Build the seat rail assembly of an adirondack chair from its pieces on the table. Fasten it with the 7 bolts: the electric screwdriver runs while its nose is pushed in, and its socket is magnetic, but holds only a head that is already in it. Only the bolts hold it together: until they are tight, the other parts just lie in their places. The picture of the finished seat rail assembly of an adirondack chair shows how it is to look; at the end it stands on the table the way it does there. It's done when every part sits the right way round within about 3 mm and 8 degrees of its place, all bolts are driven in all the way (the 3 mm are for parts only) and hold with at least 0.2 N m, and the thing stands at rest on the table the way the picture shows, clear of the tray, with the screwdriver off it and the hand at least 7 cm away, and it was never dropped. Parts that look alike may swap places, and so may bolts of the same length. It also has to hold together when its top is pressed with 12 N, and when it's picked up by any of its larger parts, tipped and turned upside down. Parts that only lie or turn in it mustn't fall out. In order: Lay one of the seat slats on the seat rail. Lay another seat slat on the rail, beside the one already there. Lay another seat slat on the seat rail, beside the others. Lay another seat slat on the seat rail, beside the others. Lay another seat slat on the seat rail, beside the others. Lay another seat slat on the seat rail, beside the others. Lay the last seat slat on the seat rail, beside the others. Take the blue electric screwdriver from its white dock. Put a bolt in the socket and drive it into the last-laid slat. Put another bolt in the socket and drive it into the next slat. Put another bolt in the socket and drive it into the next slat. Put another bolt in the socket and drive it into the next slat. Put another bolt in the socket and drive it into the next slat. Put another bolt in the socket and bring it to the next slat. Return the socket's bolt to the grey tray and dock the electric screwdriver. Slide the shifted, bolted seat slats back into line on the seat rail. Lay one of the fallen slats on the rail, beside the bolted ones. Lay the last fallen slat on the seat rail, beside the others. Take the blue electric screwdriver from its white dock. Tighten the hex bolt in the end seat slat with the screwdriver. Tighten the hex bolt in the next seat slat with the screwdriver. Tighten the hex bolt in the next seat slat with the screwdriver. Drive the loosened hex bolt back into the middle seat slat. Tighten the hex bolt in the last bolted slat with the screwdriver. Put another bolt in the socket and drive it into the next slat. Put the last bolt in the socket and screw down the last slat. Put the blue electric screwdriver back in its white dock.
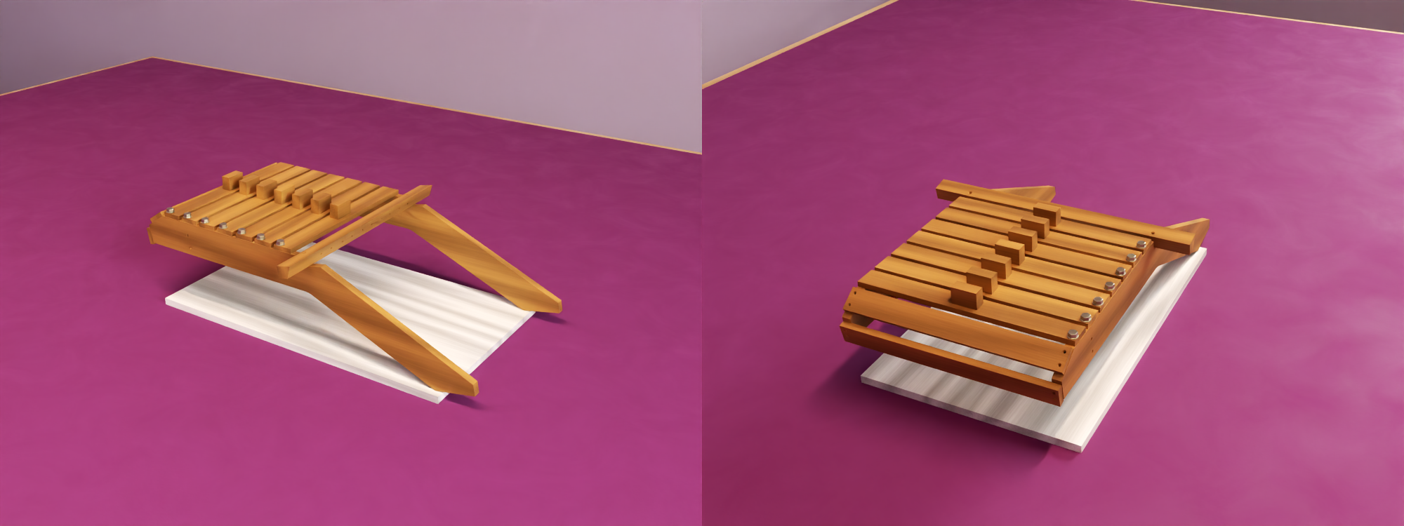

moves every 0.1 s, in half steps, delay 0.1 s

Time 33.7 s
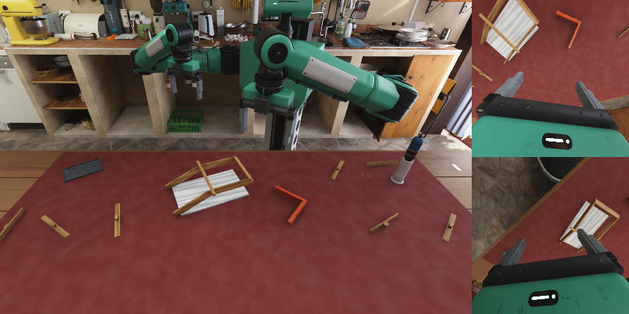C537 R453595480500600500588500453110e396580541 L519585389500600500588500453110e603566407

R501498502 L503498501
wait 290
R503492501 L502492504
R503480501e501484497 L502480504e496484500
R504466503e499468498 L501466502e497468499
R504454503e500456500 L503454501e497454499
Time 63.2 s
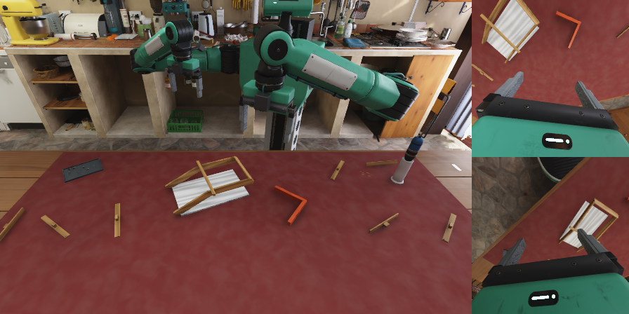C537 R453591480500600500588500453110e396577541 L519581389500600500588500453110e603562407

R502446504e499448498 L504446503e497448499
R501438502e499440498 L501438502e497440499
R503432501e501434497 L501432502e495434498
R503430501e501432497 L501428502e496432497
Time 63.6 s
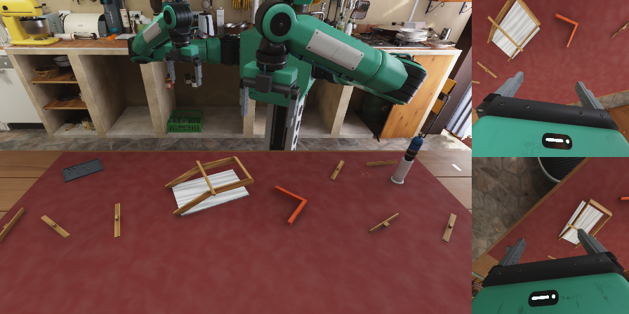C537 R453579480500600500588500453110e396564541 L519569389500600500588500453110e603549407

R501430502e499434498 L503430501e497432495
R501436502e498438496 L504436503e499438494
R503444501e498446496 L502444504e498446492
R503452501e497454495 L501452502e497454490
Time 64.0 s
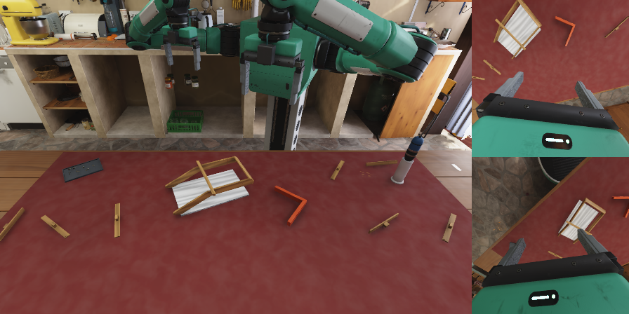C537 R453565480500600500588500453110e396550541 L519555389500600500588500453110e603536408

R501462502 L503462501e499464489
R501478502 L503476501e499478489
Re497496495
Le497500493
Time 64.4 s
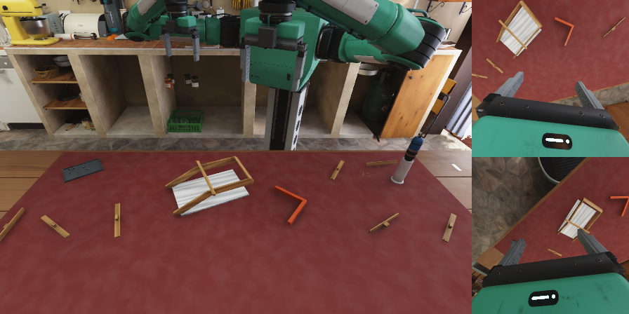C537 R453560480500600500588500453110e396545541 L519550389500600500588500453110e604530407

hold
hold
hold
R504494503
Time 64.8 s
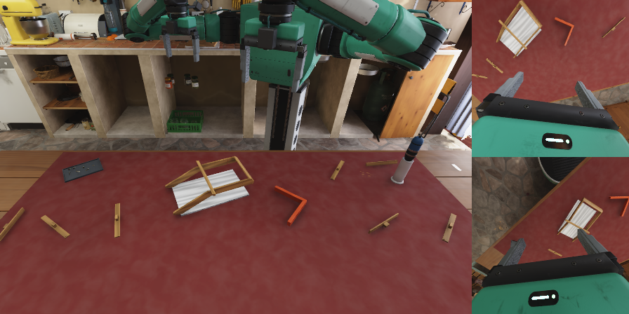C537 R453560480500600500588500453110e396545541 L519550389500600500588500453110e603531407

hold
B500499500
B504493499
B511482496
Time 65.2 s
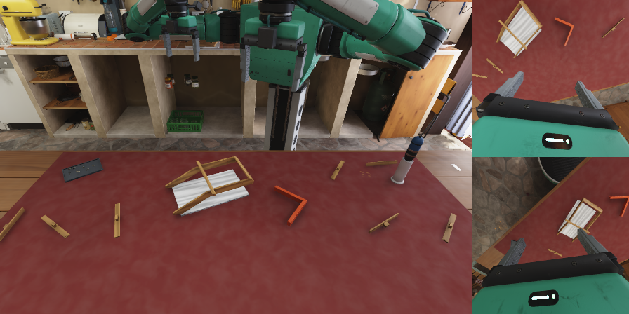C537 R453560480500600500588500453110e395545541 L518550389500600500588500453110e602531407

B520470494
B526460492
B530453490
B531449489
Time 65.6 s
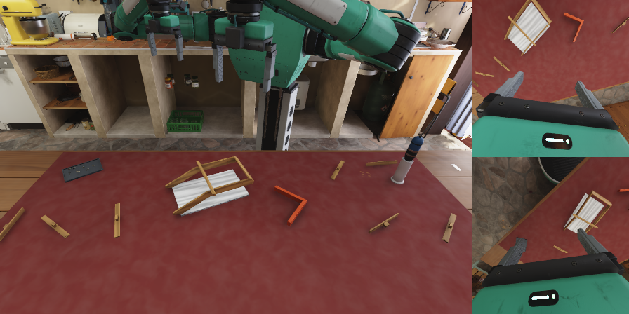C537 R431560481500600501587500451110e376545544 L495550388500600500587500450110e579531404

B531450490
B528455491
B523464492
B516474494
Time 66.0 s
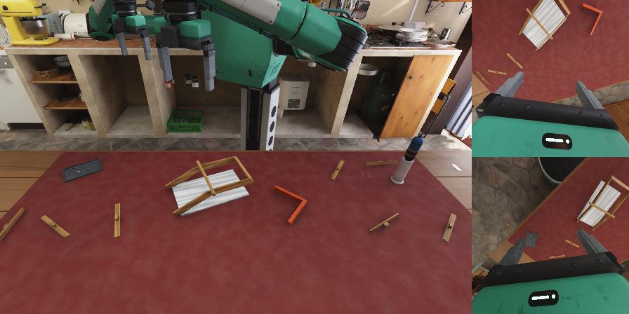C537 R406560483501600500586500448110e354545547 L467550389500600500586500448110e554531402

B509487497
hold
hold
hold
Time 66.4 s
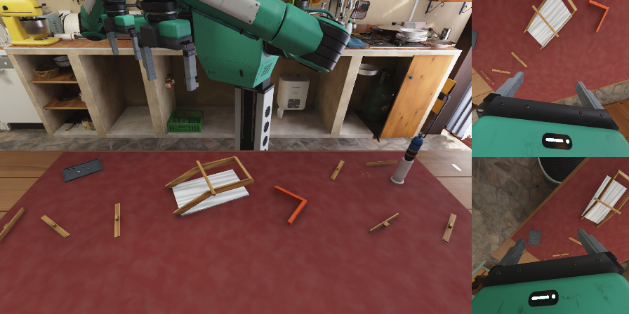C537 R404560484500600500585500448110e350544547 L464550389500600500585500448110e550531402

hold
hold
hold
hold
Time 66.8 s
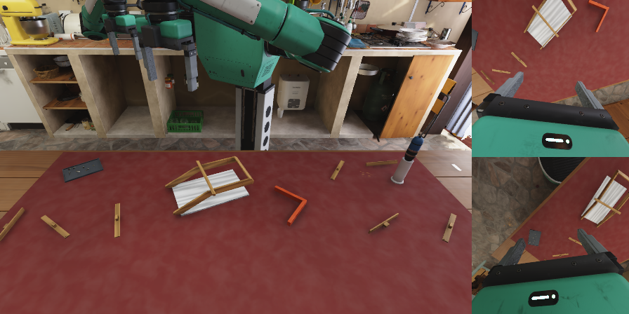C537 R402560484500600500585500448110e350545548 L463550389500600500585500448110e549531402

hold
hold
hold
hold
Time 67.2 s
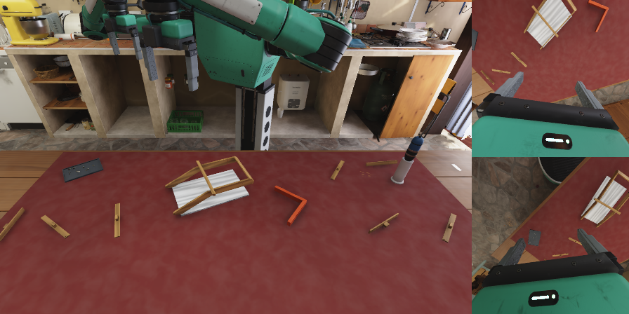C537 R403560484500600500585500448110e350545548 L464550389500600500585500448110e549531402

hold
hold
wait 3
L503498501500500500496
L508504503
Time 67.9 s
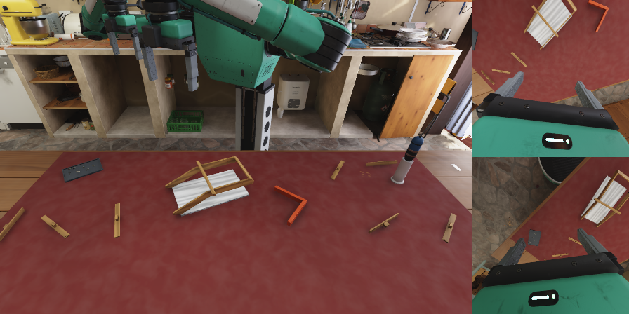C537 R403560484500600500585500448110e350545548 L464550389500600500585500448110e549531402

L517510503500498500495e518498500
L534520501500494500500e538488501
L549524501500490500496e557480503
L564536500500488500500e577478507
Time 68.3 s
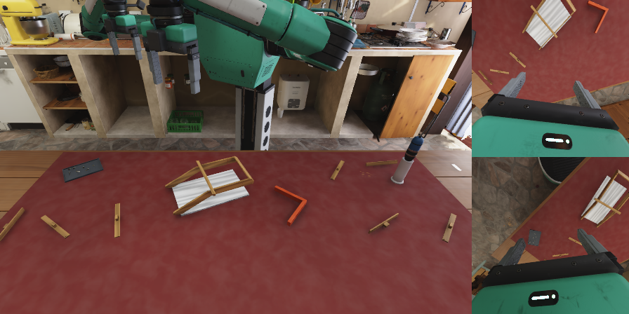C537 R403560483500600500585500448110e350545548 L468553389500600500587500450097e557528402

L578548500500486500495e587492509
L587554500501484502500
L589554501501484502496
L590554503500482500500
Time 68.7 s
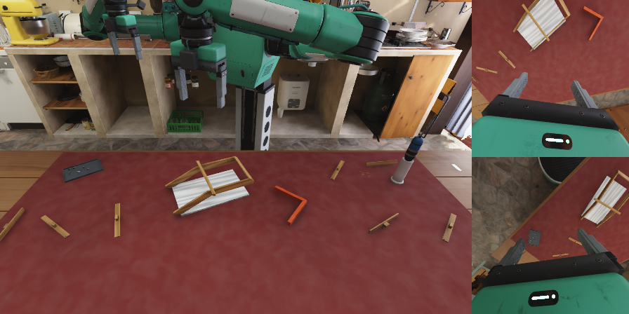C537 R403560484500600500585500448110e350545548 L484564388499600499592500460088e577530404

L589556504500482500495
L587554505500484500500
L589556506502484499496e580528528
L589556506502484499500
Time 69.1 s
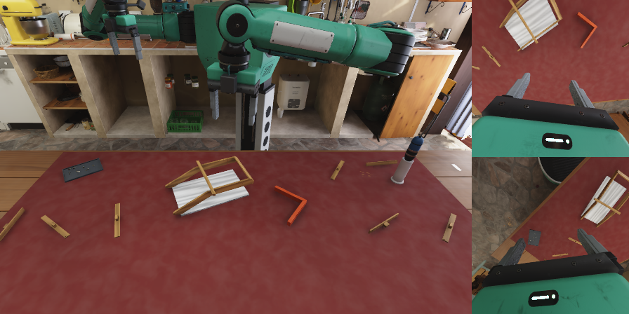C537 R403560483500600500585500448110e350545548 L503576389499600499596500472079e596537409

L590556503500484500495
L589554499500484500500
L587550496499484498496
L586550494499484498500
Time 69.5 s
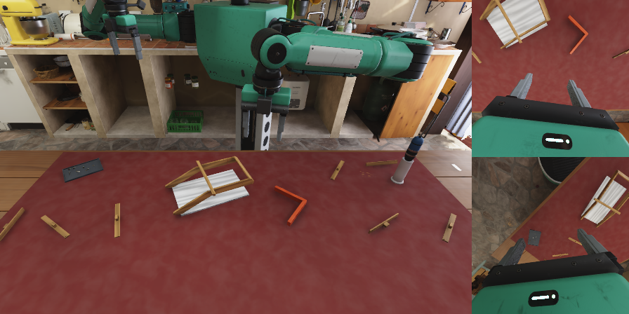C537 R403560483500600500585500448110e350545548 L522588389499600500599501483070e613543418

L589552497500482500495
L590554499500482500500
L590554503500484500496
L589552504500484500500
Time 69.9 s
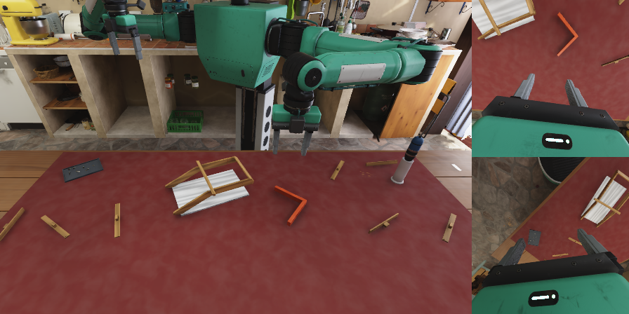C537 R403560483500600500585500448110e350545548 L541600387500600499600500496061e627548430

L588550502500484500495
L586550503500484500500
L585552501499484498496
L585552501499484498500
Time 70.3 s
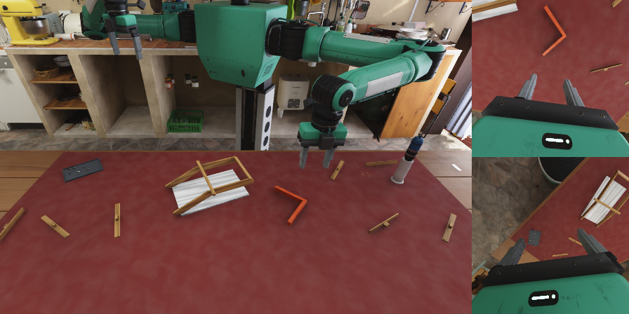C537 R403560483500600500585500448110e350545548 L560611387499600500600501508052e637549443

L589552501500484500495
L590552503500482500500
L589552504500482500496e524502546
L586552503500484500500
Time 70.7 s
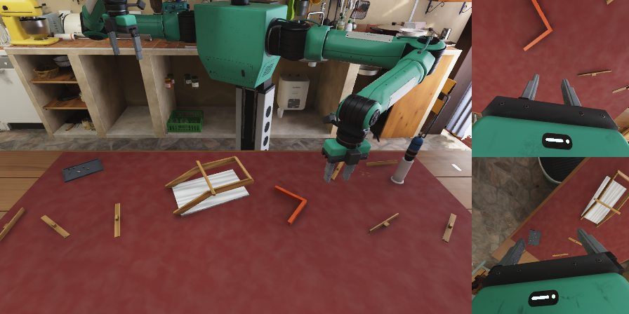C537 R403560483500600500585500448110e350545548 L579623387500600500598500520043e644549454

L589552504499484498495
L589552504497484499500
L589558506498484501496e512500530
Re500498500 L589558506500484500500
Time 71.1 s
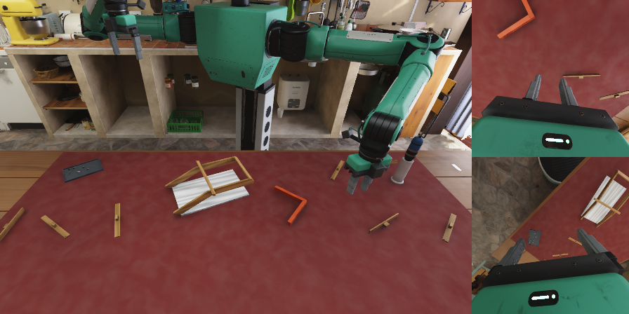C537 R403560483500600500585500448110e350546547 L598635388500600499595500531034e647548462

L586556507500482500500e508502516
L586552503499484498500
L586554503499484498500
L574552502500486500500
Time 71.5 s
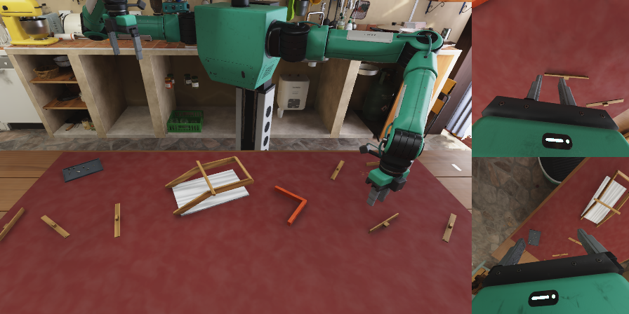C537 R403560483500600500585500448110e350545547 L616648388500600500591500542034e648548464

L556556502500490500503
L534550501497494499500
L517542503497496499495
L505530502
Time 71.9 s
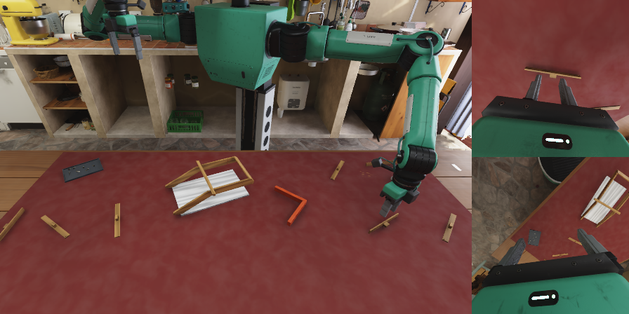C537 R403560483500600500585500448110e350545547 L627659388500600499587500549037e647548460

L501520502
L501508502
hold
L499498503
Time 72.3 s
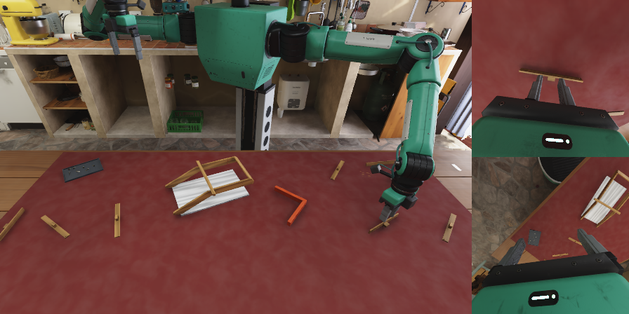C537 R403560483500600500585500448110e350545548 L628664388500600499587500549032e646549458

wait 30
L501498502
L505504497
L509510491
L512518488
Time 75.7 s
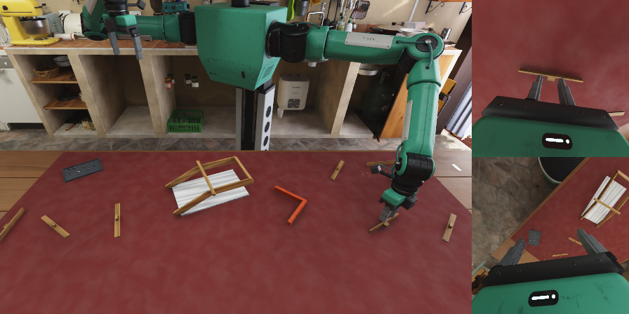C537 R403560483500600500585500448110e350545547 L628664387500600499587500549032e645549457

L514522487
L510518493
L503512501
L496506511
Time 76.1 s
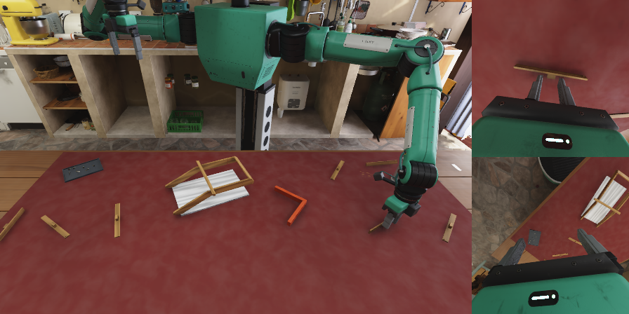C537 R403560483500600500585500448110e350545547 L631669385500600499587500549032e643551453

L492502515
L492498515
L492496515
L490496516
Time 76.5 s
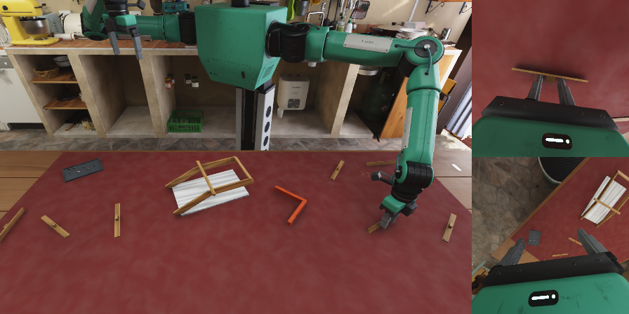C537 R403560483500600500585500448110e350545548 L629670387500600499587500549032e644550454

L490496516
L493498512
L495500509
hold
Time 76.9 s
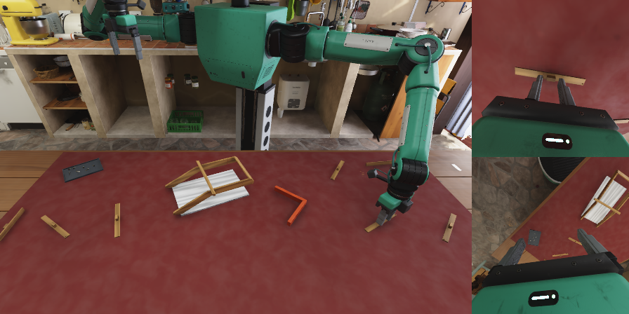C537 R403560483500600500585500448110e350545548 L627670390500600499587501549032e644550455

hold
hold
L499496503
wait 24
L499500503
L499502503
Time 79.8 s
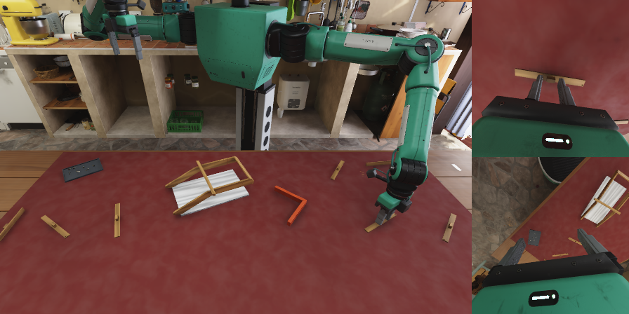C537 R403560483500600500585500448110e350545547 L627670390500600499587501549032e644550455

L500504504500500500487
L500504504
hold
L499498503
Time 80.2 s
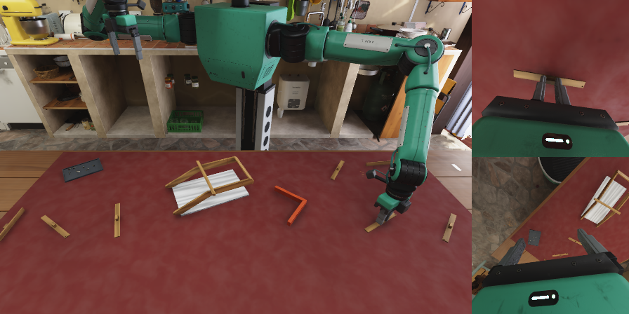C537 R403560483500600500585500448110e350545547 L627671390500600499587500549019e644550455

L499498503500500500489
hold
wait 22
L499494503
L500486504
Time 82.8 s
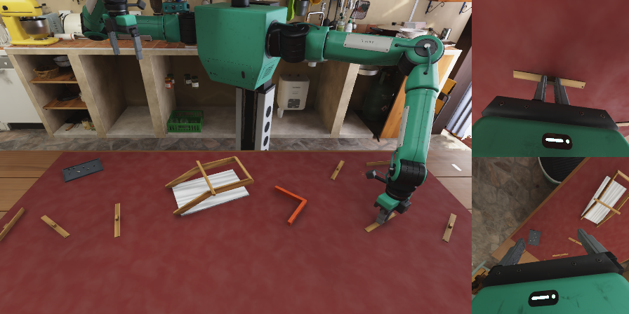C537 R403560483500600500585500448110e350545547 L627671390500600499587500549017e644550455

L498476505500498500500
L492468506500496500500
L477462511500492500500
L458458518500486500500
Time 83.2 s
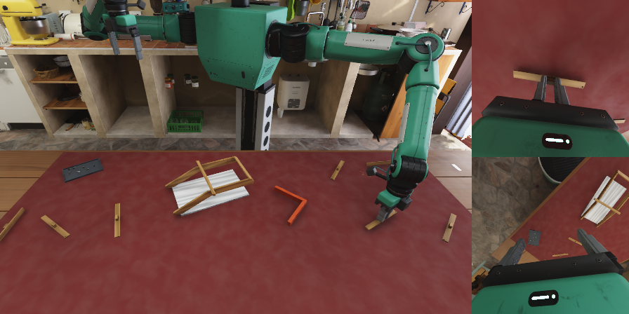C537 R403560483500600500585500448110e350545548 L626666391500600499586500551017e646548459

L437462526500478500500
L420472532500474500500e505500511
L409480537500470500500
L403482542500468500500
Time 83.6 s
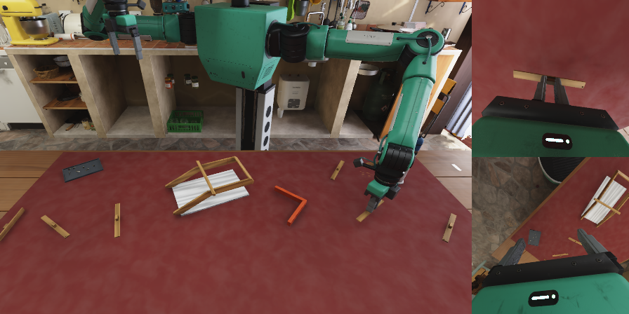C537 R403560483500600500585500448110e350545547 L612660396500600499576500564017e647547462

L402484545500468500500
L403482542501466502500
L403480542501466502500
L400478546500466500500
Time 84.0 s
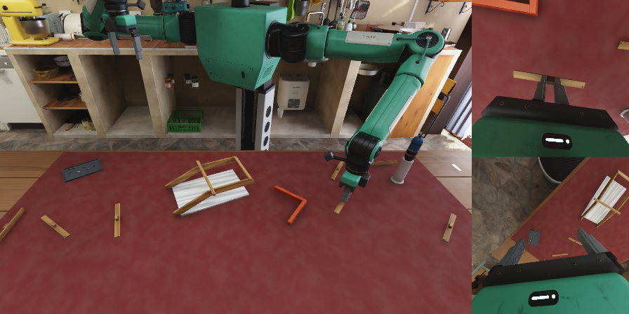C537 R403560483500600500585500448110e350545547 L591656405500600499558501581017e646548458

L398478547500466500500
L399480544500468500500
L397482541501468502500
L396484537501466502500
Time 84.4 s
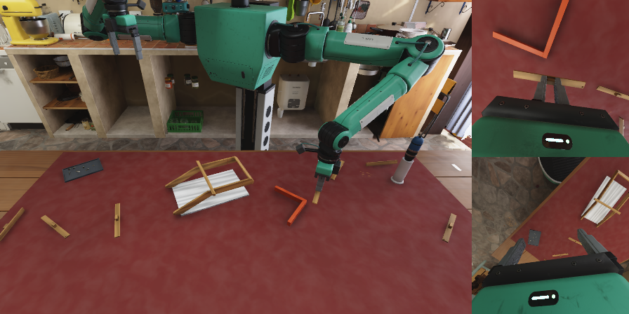C537 R403560483500600500585500448110e350545547 L570652414500600499537501593017e641551449

L398482538500466500500
L400480542500466500500e448522429
L404478544500466500500
L405478543500468500500e433520426
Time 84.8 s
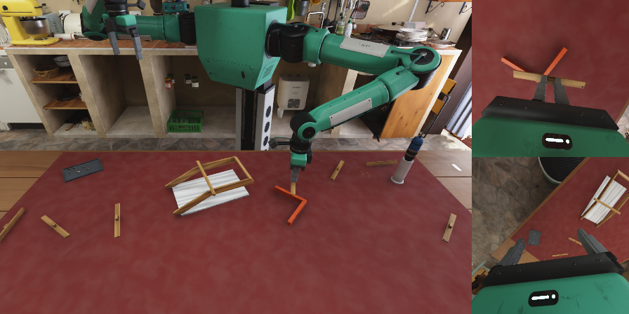C537 R403560483500600500585500448110e350545548 L548648422500600500513500599017e631556435

L405478543500468500500
L409476542500466500500
L409476546501466502500e412524432
L408476544501468502500
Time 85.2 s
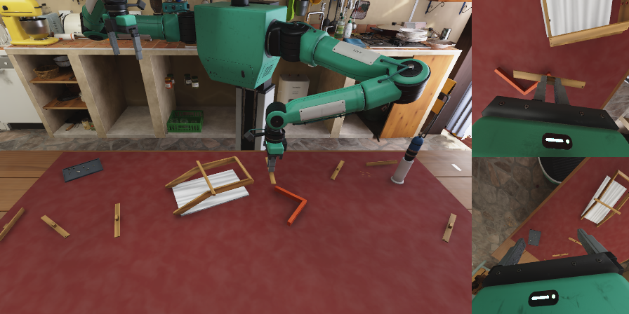C537 R403560483500600500585500448110e350545547 L528644431500600500489500599017e614561420

L409478542500468500500
L419488535500470500500
L433500528500476500500
L450508522500482500500
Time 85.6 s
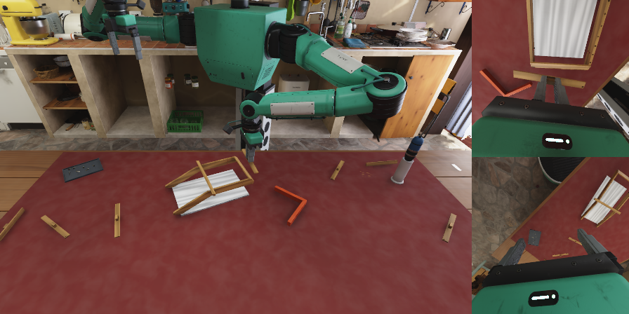C537 R403560483500600500585500448110e350546547 L510641439500600500467500594017e594567409

L469510515500490500500
L486512507499496503500
L495510503499498503500
hold
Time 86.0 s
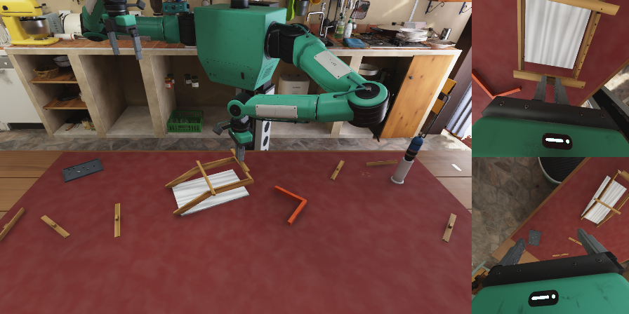C537 R403560483500600500585500448110e350546547 L504643442499600500461500592017e588570408

hold
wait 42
L500500500
L500506500501500497500
L499512498
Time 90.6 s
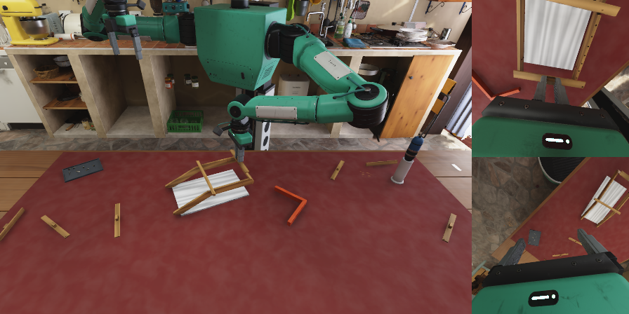C537 R403560483500600500585500448110e350546547 L504644442499600500461500592017e588570407

L498520496501498497500
L497522495
L498516496
L499510498
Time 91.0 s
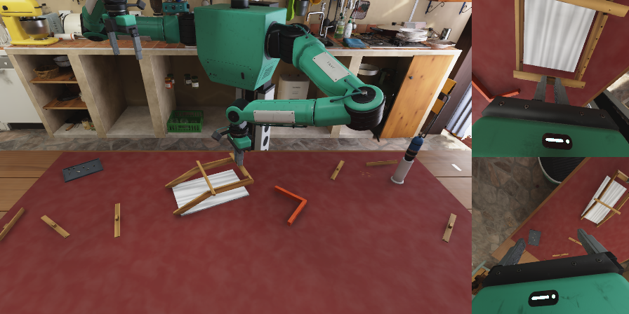C537 R403560483500600500585500448110e350546547 L503648440501600501460500592017e587572407

Le495496498
hold
hold
hold
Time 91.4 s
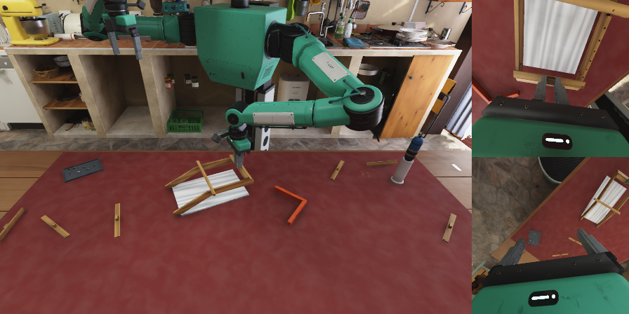C537 R403560483500600500585500448110e350546547 L503649440501600500460500592017e586571407

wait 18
L503500501
L503504501
L502508504
L502510504
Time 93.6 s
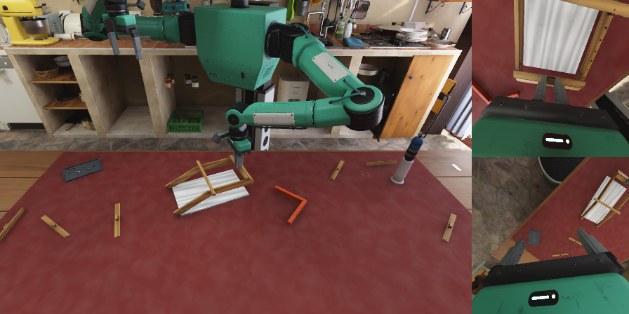C537 R403560483500600500585500448110e350546547 L503650440501600501460500592017e586572407

L502508504
L502506504
hold
hold
